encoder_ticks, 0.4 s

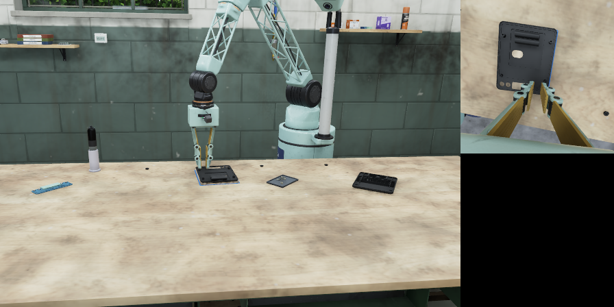R joints -36 35 119 0 26 121, 561 388 41, 0 0 -100, 100 9 0, 20. Torso joints 11. Base. Camera 631 2022 580, -11 -95 -29, -99 11 2
1636,2450,3399,2047,2344,3428,20,11,0,0,2048

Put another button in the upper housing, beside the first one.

1636,2428,3392,2047,2373,3427,20,11,0,0,2048
